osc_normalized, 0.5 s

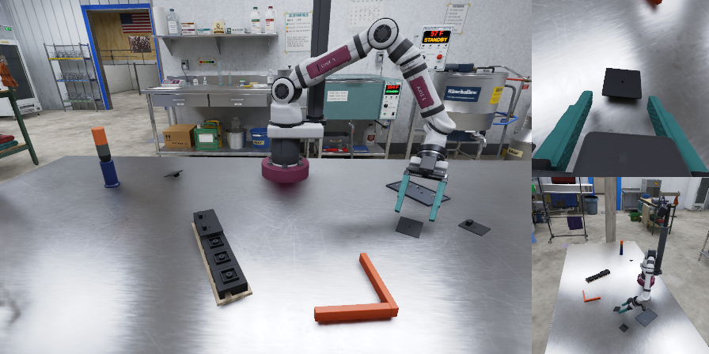R 308 318 793, 58 -35 -73, -52 -85 0, 64. Camera 896 -5 1137, -91 -7 -40, -7 100 -1

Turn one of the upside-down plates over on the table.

[0.067, -0.040, -0.106, -0.039, -0.053, 0.003, -0.60]
